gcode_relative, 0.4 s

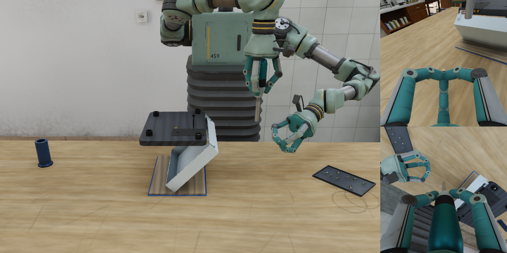R 546 65 282, -1 -1 -100, 9 -100 1, 23, tips 0 -19 146, 20 9 146, -13 11 146. L 552 137 112, 59 -71 -39, -60 -71 37, 0, tips 0 8 131, 7 -4 131, -6 -3 130. Base. Camera 1416 -90 515, -93 -4 -37, -4 100 -1

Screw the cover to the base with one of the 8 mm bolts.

T1 G91 G1 X-6.0 Y11.5 Z-17.4 A0.3 B0.1 C1.6 S8.5
T2 G91 G1 X-6.7 Y-40.1 Z14.2 A-12.9 B-6.1 C5.4 S0.0
